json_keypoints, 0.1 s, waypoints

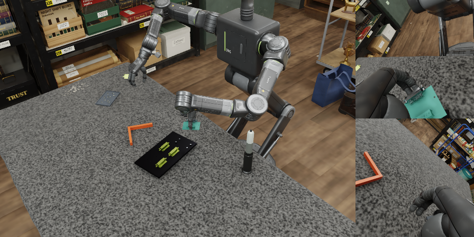R 470 -328 172, 0 0 -100, 100 0 0, 44, tips 15 17 124, 24 76 125, 6 76 125, -10 40 66, -22 39 59. L 457 109 145, 0 1 -100, 71 70 1, 51, tips 15 -14 124, 24 -80 125, 6 -80 125, -10 -42 56, -22 -42 51. Base. Camera 1228 1108 1155, -45 -65 -61, -79 60 -5
{"right": {"points": [470.0, -328.1, 291.8, 438.1, -328.0, 171.8, 502.5, -328.0, 171.9], "thumb": [14.9, 16.8, 124.3], "index": [23.8, 76.0, 125.2], "middle": [6.4, 76.4, 125.4], "ring": [-10.1, 40.2, 65.6], "little": [-21.6, 39.2, 58.9]}, "left": {"points": [456.2, 106.9, 264.7, 482.0, 133.8, 145.2, 431.3, 83.6, 144.3], "thumb": [15.0, -13.5, 124.1], "index": [24.0, -79.9, 125.0], "middle": [6.2, -79.9, 125.1], "ring": [-9.8, -42.5, 55.8], "little": [-21.9, -41.9, 50.9]}, "base": [0.0, 0.0, 0.000]}

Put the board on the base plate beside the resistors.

{"right": {"points": [470.2, -327.3, 292.4, 437.7, -327.2, 172.4, 502.3, -327.5, 172.4], "thumb": [15.6, 16.5, 124.3], "index": [23.7, 76.0, 125.2], "middle": [6.4, 76.5, 125.3], "ring": [-10.1, 40.2, 65.7], "little": [-21.6, 39.6, 58.2]}, "left": {"points": [467.3, 98.2, 237.7, 493.3, 113.9, 118.2, 444.2, 84.9, 117.3], "thumb": [15.8, -23.5, 123.0], "index": [23.3, -75.7, 125.0], "middle": [6.3, -74.3, 123.9], "ring": [-9.9, -42.6, 55.6], "little": [-21.6, -41.9, 50.9]}, "base": [-0.1, -0.7, 0.000]}
